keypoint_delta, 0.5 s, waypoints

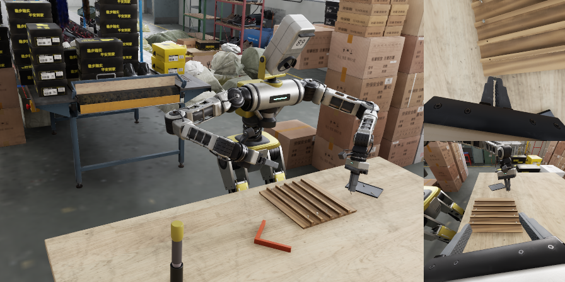R 230 656 1350, 78 46 43, 56 -20 -80, 100. L 624 813 1456, -13 95 -30, -12 29 95, 6. Base. Camera 897, 2 39 92, 100 -5 0

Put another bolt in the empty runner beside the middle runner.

R500500500 L474533448417466485434480502
